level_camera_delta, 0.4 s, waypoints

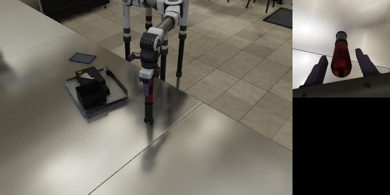R 10 664 850, -1 100 0, 31 0 95, 60. Base. Camera 856, 0 64 77, 100 0 0

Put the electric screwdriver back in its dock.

R499443500500500500500
